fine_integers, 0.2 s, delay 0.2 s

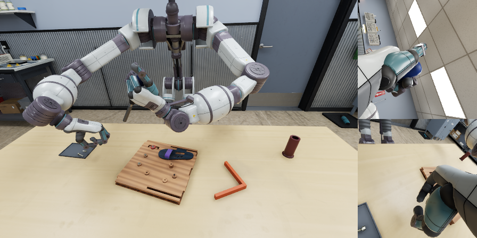R 710 -304 76, 1 1 -100, -48 88 0, 2, tips 24 42 134, 27 75 135, 9 55 92. L 709 -82 427, -46 -51 73, -87 43 -26, 0, tips 86 -117 98, 31 -42 88, 7 -41 72. Base. Camera 1233 127 550, -85 -9 -52, -8 100 -3
70957,-30424,7586,-7736,30305,101,204,2397,4212,13360,2661,7450,13517,885,5460,9233,70916,-8205,42686,1797,-7847,11514,0,8627,-11669,9771,3115,-4187,8827,732,-4139,7246,0,0,0

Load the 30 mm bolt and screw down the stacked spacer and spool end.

70687,-32881,7550,-12015,28951,32,225,2417,4186,13272,2704,7477,13519,883,5466,9249,70831,-8241,42706,1808,-7856,11523,0,8383,-11819,9820,3169,-4217,8071,772,-4548,6988,-8,-8,-1
